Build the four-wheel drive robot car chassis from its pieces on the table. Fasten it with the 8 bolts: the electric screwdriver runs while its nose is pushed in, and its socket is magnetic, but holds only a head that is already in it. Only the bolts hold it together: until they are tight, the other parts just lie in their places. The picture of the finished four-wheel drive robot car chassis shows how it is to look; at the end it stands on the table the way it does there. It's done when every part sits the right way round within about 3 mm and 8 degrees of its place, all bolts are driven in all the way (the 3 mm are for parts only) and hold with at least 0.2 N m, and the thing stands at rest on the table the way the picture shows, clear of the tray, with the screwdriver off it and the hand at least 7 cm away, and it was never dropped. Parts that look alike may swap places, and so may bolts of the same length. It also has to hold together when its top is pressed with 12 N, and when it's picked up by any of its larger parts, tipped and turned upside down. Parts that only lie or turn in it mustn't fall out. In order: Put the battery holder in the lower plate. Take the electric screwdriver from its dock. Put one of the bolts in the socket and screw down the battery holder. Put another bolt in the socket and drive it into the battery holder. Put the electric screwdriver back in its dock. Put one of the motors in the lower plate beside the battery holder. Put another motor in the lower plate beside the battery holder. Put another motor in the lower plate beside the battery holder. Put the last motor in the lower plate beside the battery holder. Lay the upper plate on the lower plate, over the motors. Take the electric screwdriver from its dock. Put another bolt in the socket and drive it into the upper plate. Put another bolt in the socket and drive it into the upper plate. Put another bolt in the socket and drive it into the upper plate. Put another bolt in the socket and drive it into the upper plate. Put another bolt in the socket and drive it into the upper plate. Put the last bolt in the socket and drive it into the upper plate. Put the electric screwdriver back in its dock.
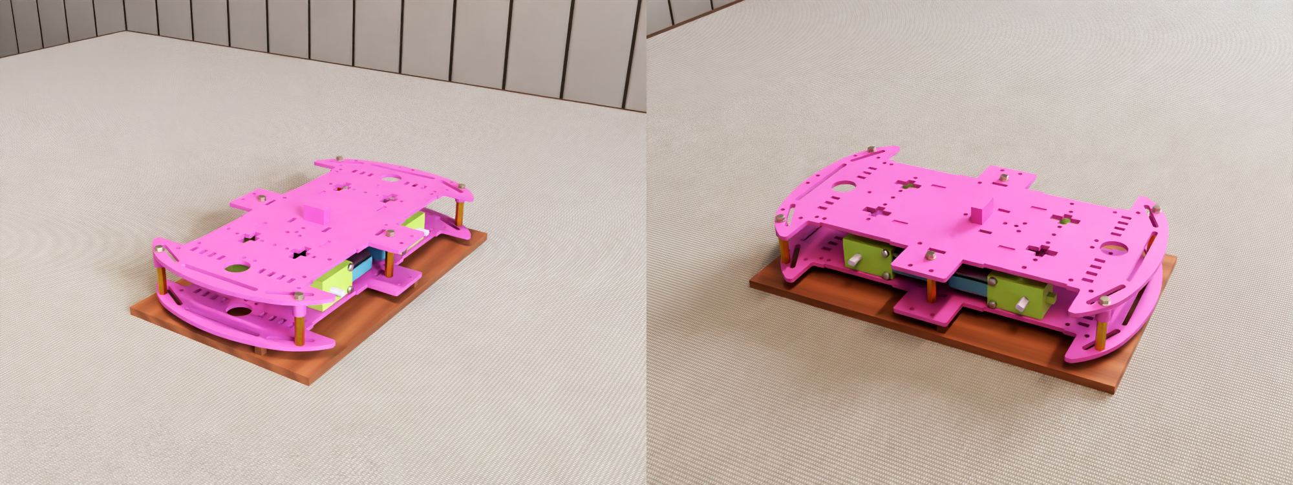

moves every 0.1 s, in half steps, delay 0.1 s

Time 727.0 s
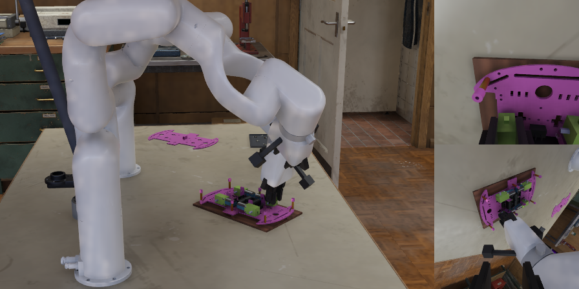C517 R543610608495566575445436553034e449526571 L541655657488597520433507426018e471551703

L503506503493500517500
hold
L500502500499500504500
hold
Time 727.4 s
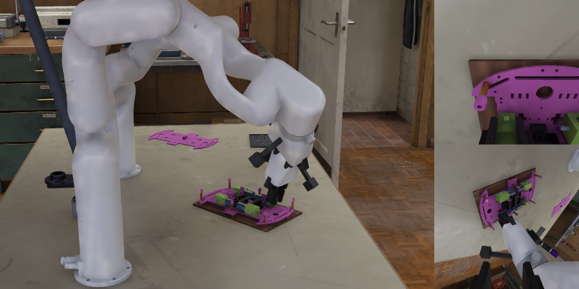C517 R543610608495566575445436553034e449526571 L542656657480596518433500426018e474554704

hold
hold
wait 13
L500500500498500499514
L500500500498500499510
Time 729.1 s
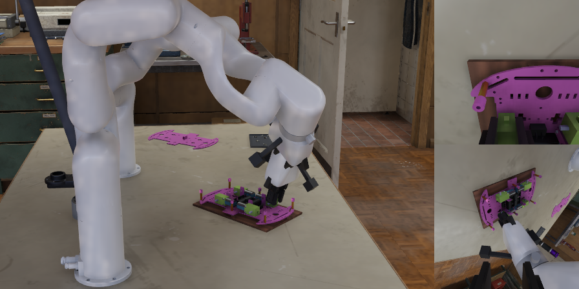C517 R543610608495566575445436553034e449526571 L541656657480597517433499426018e474554704

L500500500500500500500
hold
hold
hold
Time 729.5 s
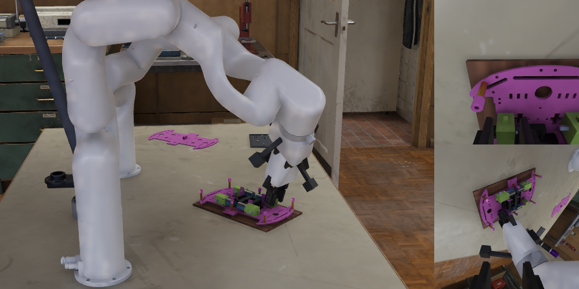C517 R543610608495566575445436553034e449526571 L541656657480597517433499426028e474554704

hold
L502492501
L502482499
L507466496
L510456494
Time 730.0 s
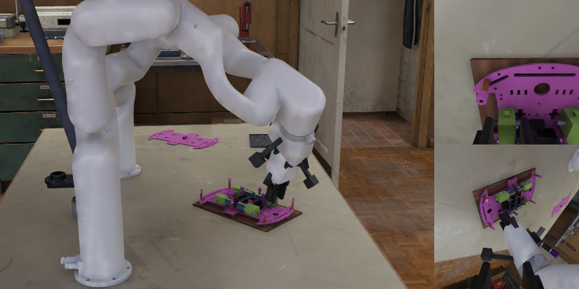C517 R543610608495566575445436553034e449526571 L542652657480597517433499426028e474553705

L510454492
L508462492
L503476495502500501500
L501484496
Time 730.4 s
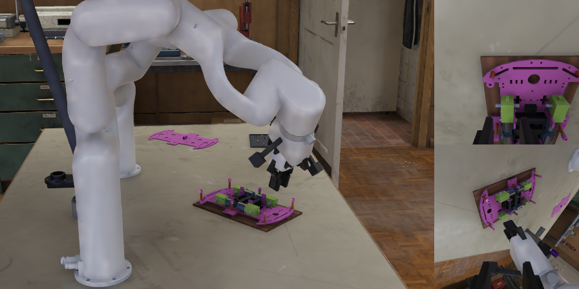C517 R543610608495566575445436553034e449526571 L544644655481597517433500426028e474552705

hold
hold
hold
hold
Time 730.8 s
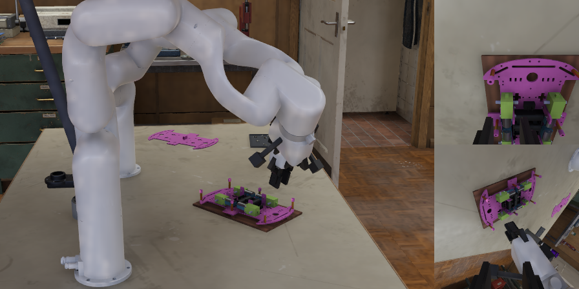C517 R543610608495566575445436553034e449526571 L544643655481596518433500426028e474553704

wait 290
L500498500500502500503
L498490506498506501500
L494480515496512501500
L489460534495524503494
L479446548493532504500
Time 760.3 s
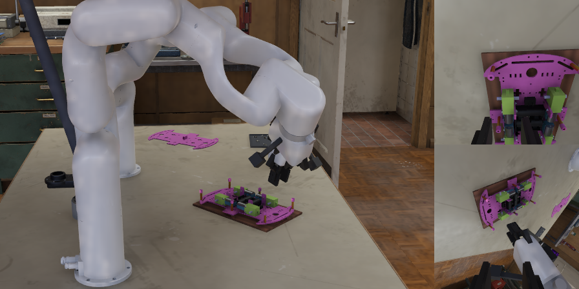C517 R543610608495566575445436553034e449526571 L542638659481597517425497434031e471548708

L477438564491528502500
L470444573493520502505
L466454576498508501500
L465460578499496498500
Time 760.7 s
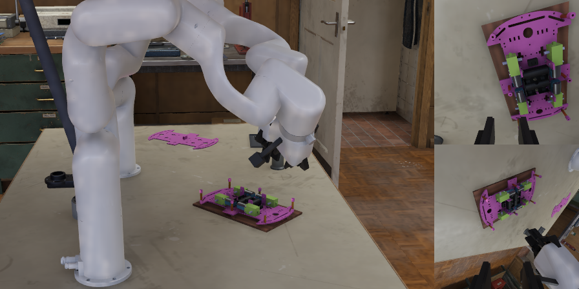C517 R543610608495566575445436553034e449526571 L537627672483597515416494446026e460536719

L464462583499486496500
L464466582501478496500
L461470585503470495500
L465474586504464493500
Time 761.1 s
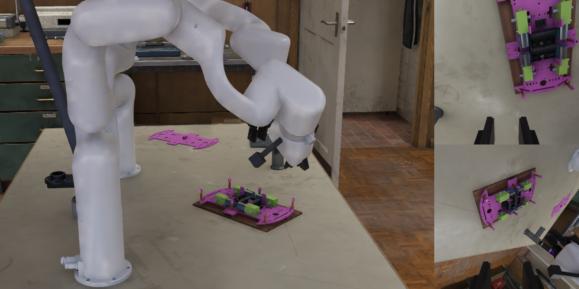C517 R543610608495566575445436553034e449526571 L529619690485598513423497436026e445528729

L465480592504458493500
L464484590504456493500
L461488591504450493500
L461490587504448491500
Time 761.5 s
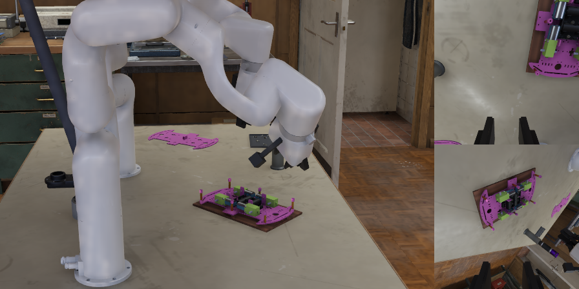C517 R543610608495566575445436553034e449526571 L521615710487599511448503415026e429525737

L463494587506444491500
L464492590504440491500e439504527
L464496588504438493500
L464500590504436491500
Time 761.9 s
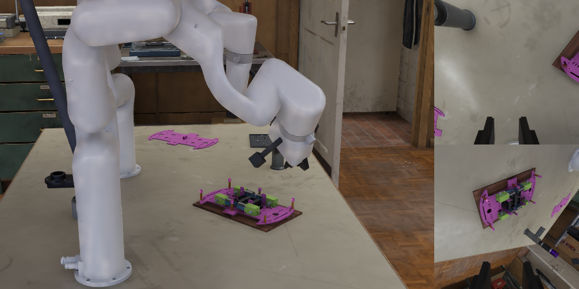C517 R543610608495566575445436553034e449526571 L512613729489599509490508401026e415526742

L463500587504438493500
L465498586504438493500
L462500589504436493500
L463502587504438493500
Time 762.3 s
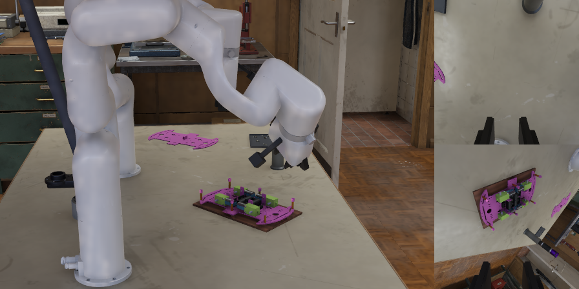C517 R543610608495566575445436553034e449526571 L503614751492599506544509411026e404529742

L464504590504438493500
L464506588502440494500
L463508587502444494500
L463510587502446494500
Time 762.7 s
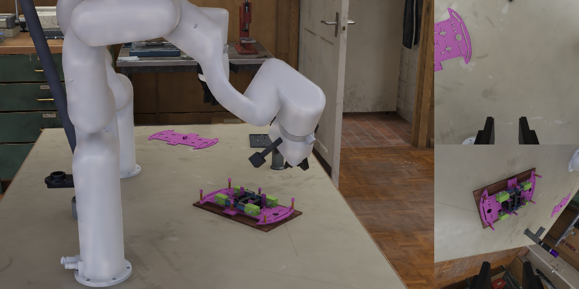C517 R543610608495566575445436553034e449526571 L496615769494600504577508436026e399530738

L462514589501450496500
L461516593501454496500
L466518590501462496500
L466522588499466496500e523492508
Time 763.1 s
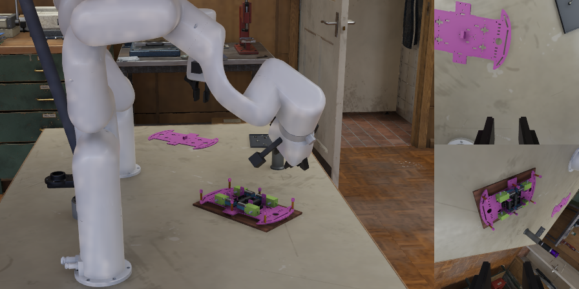C517 R543610608495566575445436553034e449526571 L486618791496600502596504472026e401529735

L466528580499480496500
L466534582
L468550574499514498500
L469562570499534498500
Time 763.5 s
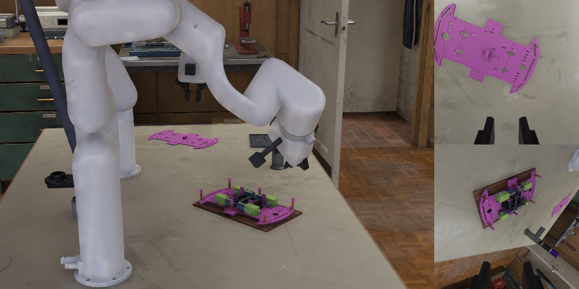C517 R543610608495566575445436553034e449526571 L480625807498600501598502479026e409527739

L475566562499544498500
L479568556499544498500
L485564542501534498500
L492558523502522499500
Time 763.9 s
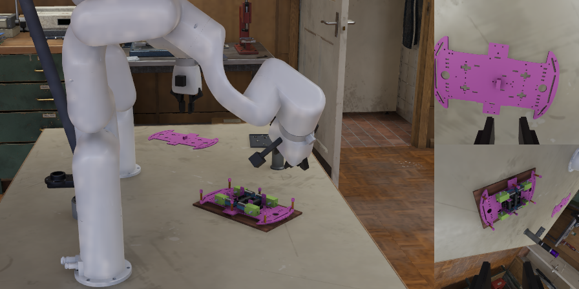C517 R543610608495566575445436553034e449526571 L474640820499600499588500452026e424526747

L498544508
L499528502
L502512501
L501506498500502500500
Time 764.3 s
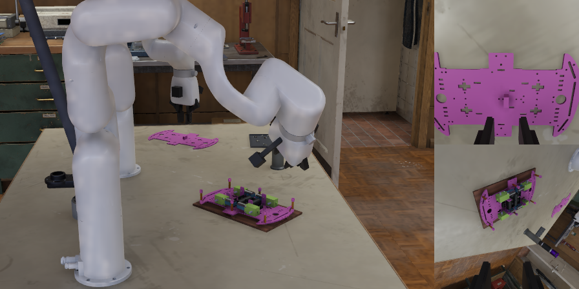C517 R543610608495566575445436553034e449526571 L473648823499600500584500446026e431526748

hold
hold
L501500498
hold
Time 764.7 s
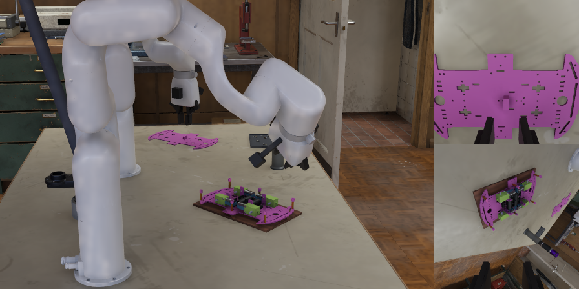C517 R543610608495566575445436553034e449526571 L473648822500600500584500446026e431526748

hold
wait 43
L500506500
L502516501
L500530500
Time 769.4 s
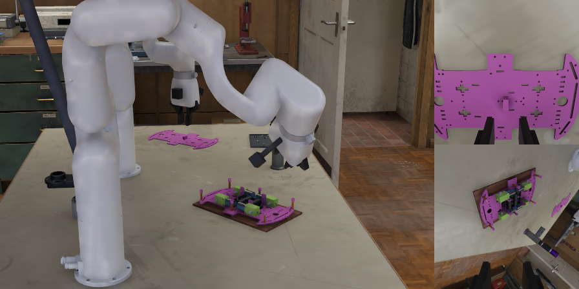C517 R543610608495566575445436553034e449526571 L473650823500600499584500446026e433526749

L499542502501500498500
L498546501
L498542501
L498532501502500501500
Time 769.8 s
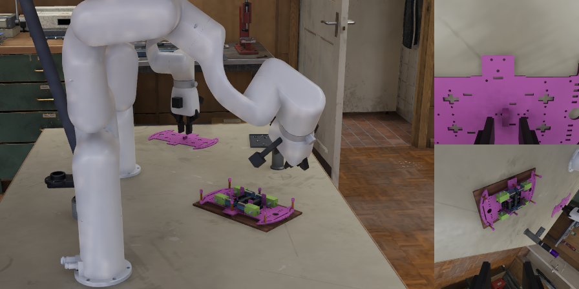C517 R543610608495566575445436553034e449526571 L473659823500600499584499446026e444529752

L500522500
L500514500
L500506500
hold
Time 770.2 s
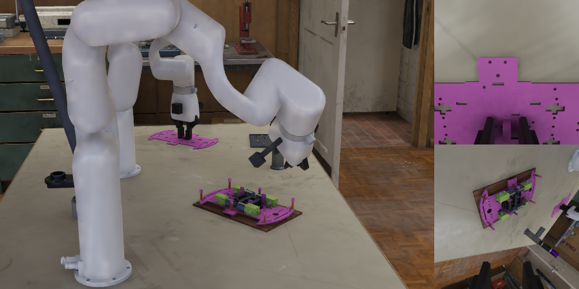C517 R543610608495566575445436553034e449526571 L473662823500600500584500446026e447530753

L500500500
L502500501500500500474
hold
hold
hold
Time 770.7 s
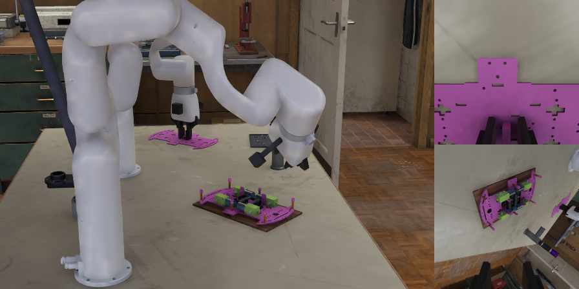C517 R543610608495566575445436553034e449526571 L473662823500600500584500446014e447530753

hold
hold
hold
hold
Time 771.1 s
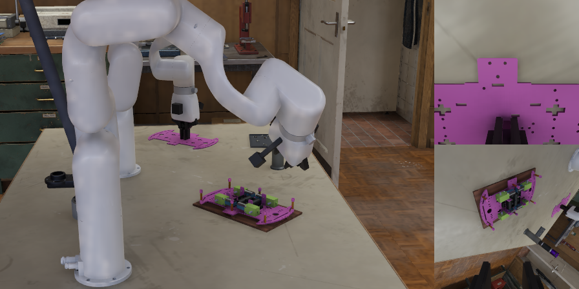C517 R543610608495566575445436553034e449526571 L473662823500600500584500446007e447530753

hold
hold
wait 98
L500496500
L500484500
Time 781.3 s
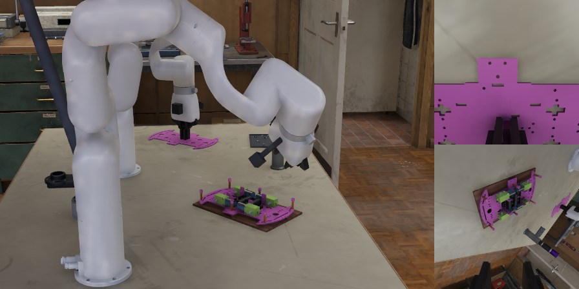C517 R543610608495566575445436553034e449526571 L473662823500600500584500446007e447530753

L502468501
L503446497500502500500
L504430491500506500500
L508418486498512499500
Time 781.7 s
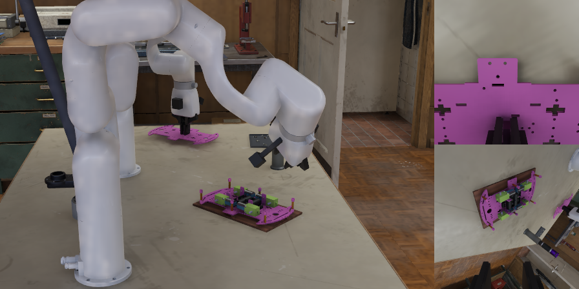C517 R543610608495566575445436553034e449526571 L473653822500600501583500444007e434526749

L512414478498518499500
L517408474500522500500
L519408468499522502500
L520406464499524502500
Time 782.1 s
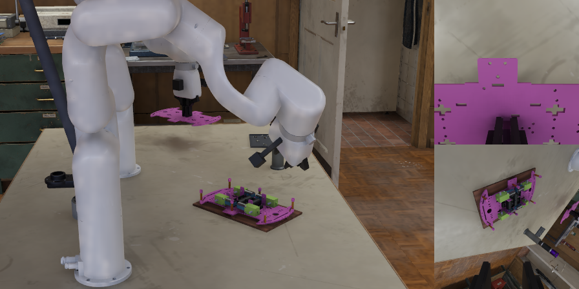C517 R543610608495566575445436553034e449526571 L477632816501600501573500432007e412527744

L520408464498526501500
L521412460498526501500
L522414456498526501500
L524416455499530502500
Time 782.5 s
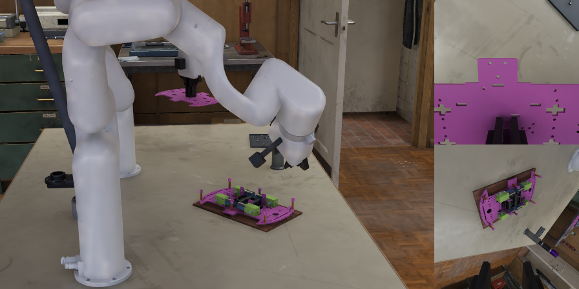C517 R543610608495566575445436553034e449526571 L481615808501600501561500420007e400530740

L529420452498534501500
L535430445498538501500e484506512
L541438438500540500500
L546452429500544500500
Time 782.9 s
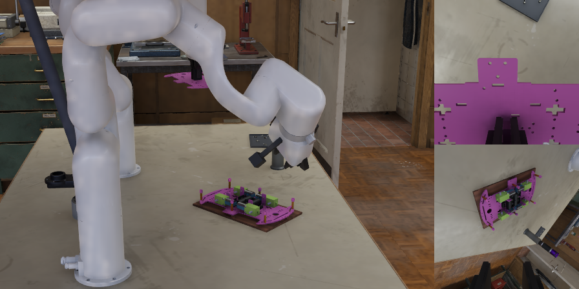C517 R543610608495566575445436553034e449526571 L487599798501600500538500407007e396532742

L549466422498548499500
L551484418498548501500
L551492416500550500500
L546500413500552500500
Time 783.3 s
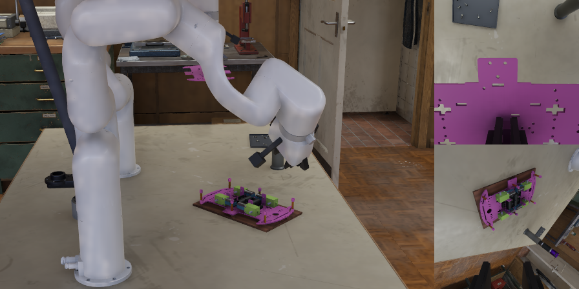C517 R543610608495566575445436553034e449526571 L499593778500600500497500400007e398531745

L541498414500550500500
L534500410500550500500
L528500410498548499500
L521498411498548499500
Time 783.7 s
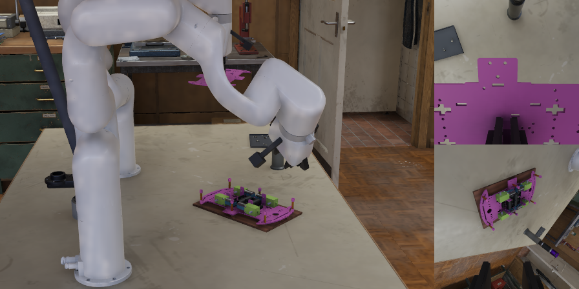C517 R543610608495566575445436553034e449526571 L506592761500600500464500407007e401530748

L517498405500550500500
L512496408500548500500
L508500405500548500500
L507498405498548499500e519496513
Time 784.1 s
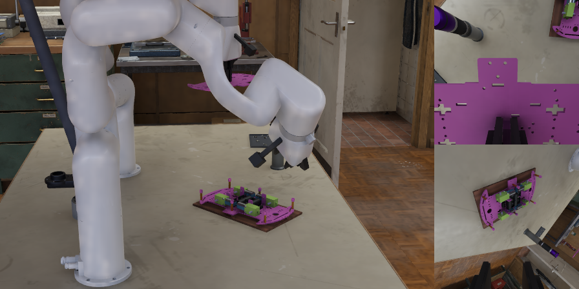C517 R543610608495566575445436553034e449526571 L510592740500600500432500427007e404530749

L506498400498552499500
L505498404500552500500
L505500402500554500500
L505502402500556500500
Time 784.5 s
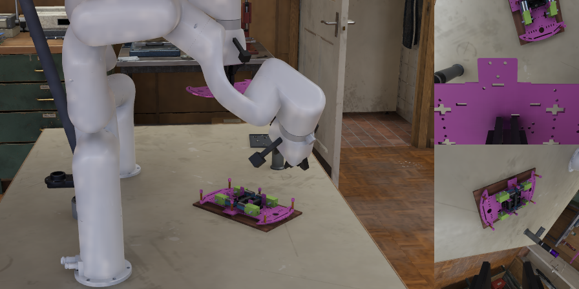C517 R543610608495566575445436553034e449526571 L511592715500600500406500465007e411528750

L506502406498556499500
L507514409498556499500
L509528409500554500500
L510544416500550500500
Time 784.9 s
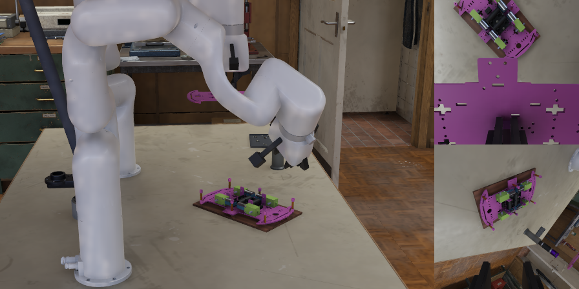C517 R543610608495566575445436553034e449526571 L513595695500600500400500507007e420526746

L512556423498546499500
L513566435498540499500
L516574440499538498500
L516578446499532498500
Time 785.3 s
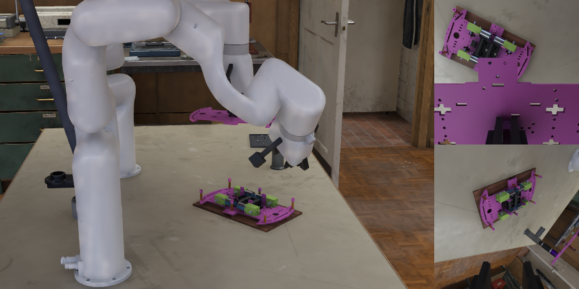C517 R543610608495566575445436553034e449526571 L515607681499600500407499536007e429525737

L514582448500530500500
L513582452500528500500
L517582453499528498500
L515582458499524498500
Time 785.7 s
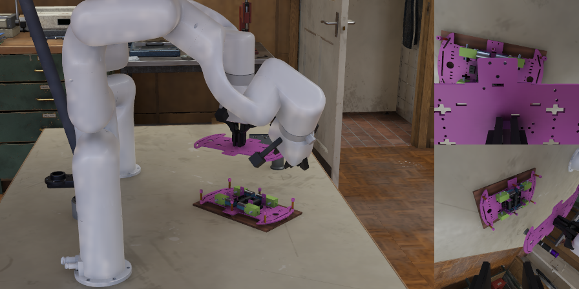C517 R543610608495566575445436553034e449526571 L519625669499600501418499557007e440527726

L513580466499520498500
L509574482498512499500
L505564495498504499500
L502544501
